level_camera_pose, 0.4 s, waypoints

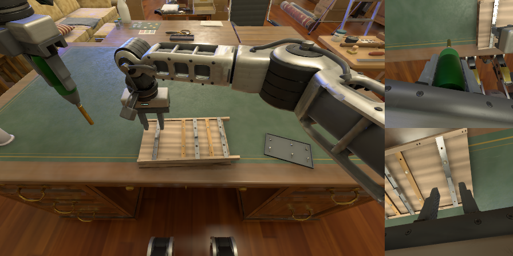R -116 365 317, 0 100 0, -100 0 -4, 36. L -287 201 300, 0 100 0, 95 0 -31, 38. Base. Head 0 50. Camera 463, 0 77 64, 100 0 0
R471591329500600500400500496036 L428550325500600500595500469038 B500500500 E500500

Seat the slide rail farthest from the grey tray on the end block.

R471593329500600501400500496022 L428550325500600501595500469000
